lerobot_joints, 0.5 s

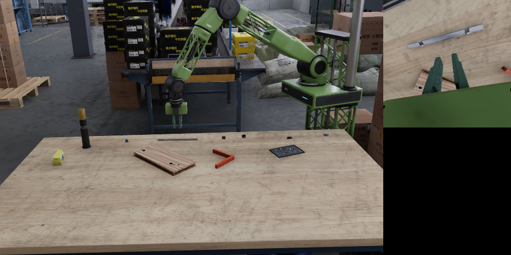R joints -6 54 94 0 32 -64, 924 87 82, -1 -1 -100, -94 33 0, 22. Torso joints 700. Base. Camera 1410 1966 845, -27 -89 -37, -95 30 -3
{"j1.pos": -5.8, "j2.pos": 54.0, "j3.pos": 93.7, "j4.pos": -0.2, "j5.pos": 32.4, "j6.pos": -64.0, "grip.pos": 21, "t1.pos": 699.7, "forward.pos": 0.0, "left.pos": 0.0, "turn_left.pos": 0.0}

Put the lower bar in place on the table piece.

{"j1.pos": -6.0, "j2.pos": 56.1, "j3.pos": 93.3, "j4.pos": -0.2, "j5.pos": 30.7, "j6.pos": -64.3, "grip.pos": 21, "t1.pos": 699.8, "forward.pos": 0.1, "left.pos": 0.0, "turn_left.pos": 0.0}
